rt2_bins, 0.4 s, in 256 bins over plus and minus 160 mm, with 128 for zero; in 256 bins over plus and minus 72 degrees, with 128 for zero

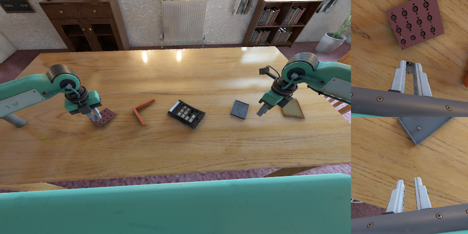R 455 -388 133, 0 0 -100, 53 -85 0, 18. L 494 329 95, 0 0 -100, 38 -93 0, 14. Base. Head -3 54. Camera 127 -4 579, 58 -3 -81, -5 -100 0

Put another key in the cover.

0 128 128 128 128 128 128 214 135 58 128 128 128 106 232 128 128 128 128 128
